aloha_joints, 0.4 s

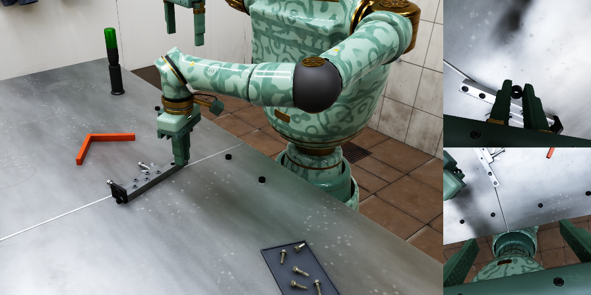R joints 133 33 -91 115 -98 113 -134, 397 -107 314, -1 -1 -100, 0 -100 1, 110. L joints 96 17 -93 90 117 -104 43, 512 39 86, -1 1 -100, 89 47 0, 16. Torso joints 237. Base. Camera 951 760 613, -52 -68 -51, -79 61 0
[1.681, 0.291, -1.621, 1.563, 2.037, -1.809, 0.759, 0.14, 2.319, 0.575, -1.595, 2.014, -1.705, 1.981, -2.347, 1.00, 0.237, 0.000, 0.000, 0.000]

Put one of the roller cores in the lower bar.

[1.615, 0.080, -1.570, 1.262, 1.975, -1.814, 0.444, 0.10, 2.318, 0.575, -1.595, 2.014, -1.705, 1.980, -2.346, 1.00, 0.237, 0.000, 0.000, 0.000]
